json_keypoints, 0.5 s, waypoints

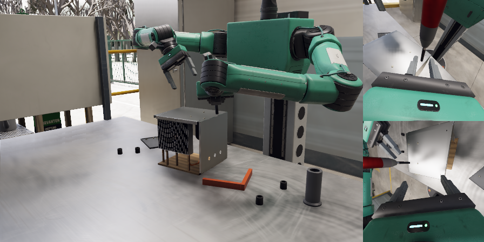R 509 -64 297, 1 58 -81, 37 -76 -54, 90. L 540 132 246, -67 -57 -47, -67 74 7, 30. Camera 1343 864 438, -64 -73 -24, -75 67 -3
{"right": {"points": [507.8, -133.7, 394.2, 489.0, -21.9, 326.4, 529.5, -105.4, 267.1]}, "left": {"points": [620.9, 200.1, 302.7, 523.4, 150.5, 247.3, 557.0, 113.4, 244.0]}}

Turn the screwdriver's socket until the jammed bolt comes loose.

{"right": {"points": [507.8, -133.7, 394.2, 489.0, -22.0, 326.4, 529.6, -105.5, 267.1]}, "left": {"points": [585.7, 168.3, 275.0, 487.8, 119.9, 219.2, 521.3, 82.7, 215.2]}}
